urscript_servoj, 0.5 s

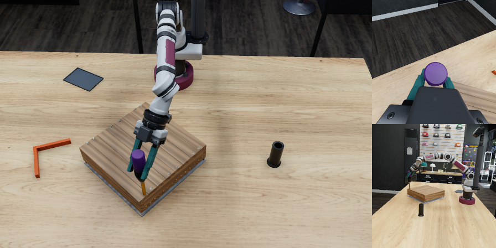R joints -3 49 58 -43 52 35, 652 -47 227, 54 -31 -78, -50 -87 0, 36. Camera 1241 123 1080, -67 -4 -74, -5 100 -1
servoj([-0.0531, 0.8470, 1.0071, -0.7462, 0.8995, 0.6172])
rq_move(140)

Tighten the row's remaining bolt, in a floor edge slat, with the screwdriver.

servoj([-0.0518, 0.8500, 1.0169, -0.7437, 0.8870, 0.6266])
rq_move(252)
